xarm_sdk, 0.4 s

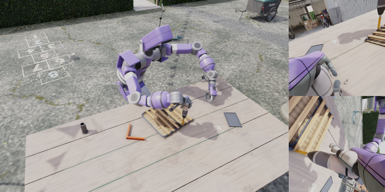R 646 -106 190, 64 44 -64, -69 68 -23, 0, tips 71 93 79, 21 35 82, 5 37 72, -12 43 47. L 593 229 28, -15 -27 -95, -88 47 0, 4, tips 18 -33 106, 18 -61 108, 6 -44 75, -10 -40 66. Base. Camera 1062 -961 1063, -55 53 -64, 70 72 -1
right.set_servo_cartesian([646.0, -106.4, 190.0, -160.4, 47.5, -119.9])
right.set_gripper_position(0)
right.move_thumb(70.9, 92.8, 78.6)
right.move_index(20.8, 34.6, 81.7)
right.move_middle(4.5, 36.9, 71.6)
right.move_ring(-12.1, 42.6, 47.0)
left.set_servo_cartesian([593.4, 229.4, 28.3, 179.9, -17.9, -118.1])
left.set_gripper_position(39)
left.move_thumb(17.7, -33.1, 106.4)
left.move_index(18.2, -61.2, 107.9)
left.move_middle(6.3, -43.7, 74.6)
left.move_ring(-10.0, -40.3, 66.2)
base.move(0.0, 0.0, 0.0)

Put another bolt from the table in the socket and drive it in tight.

right.set_servo_cartesian([647.5, -108.3, 191.0, -160.5, 47.5, -120.0])
right.move_thumb(64.6, 95.4, 80.7)
right.move_index(21.0, 34.5, 76.4)
right.move_middle(5.4, 38.4, 64.9)
right.move_ring(-13.1, 45.3, 46.4)
left.set_servo_cartesian([593.2, 229.4, 28.4, 180.0, -17.9, -118.1])
left.set_gripper_position(38)
left.move_index(17.9, -61.3, 107.8)
left.move_middle(6.3, -43.9, 74.7)
left.move_ring(-10.0, -40.2, 66.0)
